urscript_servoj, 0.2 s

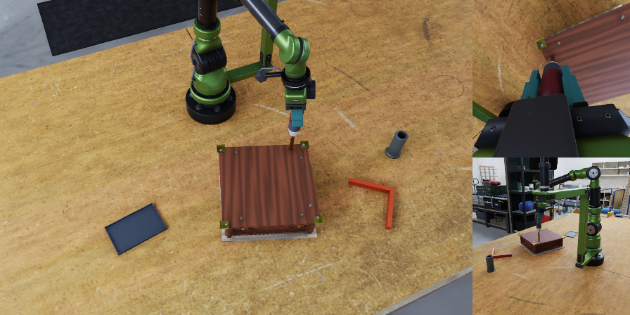R joints -3 -1 13 110 -14 75 -65, 330 122 238, 10 13 -99, 85 -53 1, 34. Camera 943 -341 1097, -53 24 -81, 41 91 1
servoj([-0.0599, -0.0245, 0.2277, 1.9248, -0.2460, 1.3117, -1.1357])
rq_move(163)

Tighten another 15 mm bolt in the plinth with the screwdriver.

servoj([-0.0610, -0.0185, 0.2291, 1.9276, -0.2534, 1.3126, -1.1300])
rq_move(188)
